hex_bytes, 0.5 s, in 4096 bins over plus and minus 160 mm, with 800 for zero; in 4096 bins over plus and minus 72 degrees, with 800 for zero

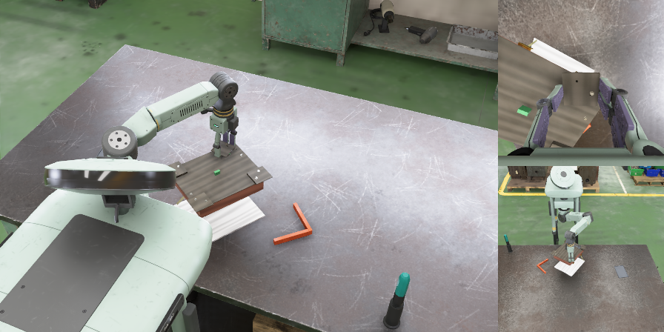R -100 1243 1406, -4 100 3, 50 0 87, 58. Base. Camera 1448, -1 69 73, 100 1 0

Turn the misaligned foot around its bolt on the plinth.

800800800800800800A03800800800
